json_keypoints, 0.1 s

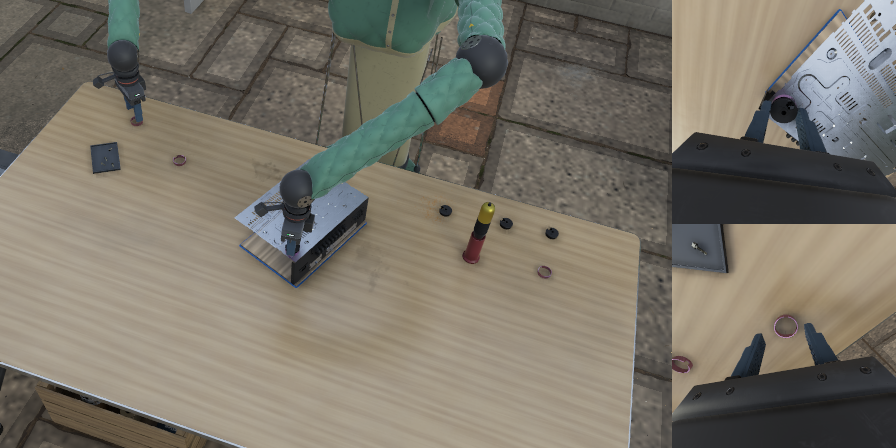R 550 -637 47, 0 0 -100, -60 -80 0, 56. L 919 13 132, 1 -4 -100, -99 -15 0, 36. Base. Camera 1972 364 1554, -62 -15 -77, -31 95 7
{"right": {"points": [550.1, -637.4, 167.4, 572.3, -606.8, 47.4, 526.8, -667.2, 47.4]}, "left": {"points": [918.6, 17.9, 252.2, 891.6, 8.7, 132.4, 947.1, 17.2, 132.4]}, "base": [0.0, 0.0, 0.000]}

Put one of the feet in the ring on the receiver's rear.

{"right": {"points": [550.0, -637.9, 167.1, 572.3, -607.3, 47.1, 526.9, -667.7, 47.0]}, "left": {"points": [918.3, 11.8, 249.6, 893.9, 7.1, 129.4, 944.5, 14.9, 129.8]}, "base": [0.0, 0.1, 0.001]}
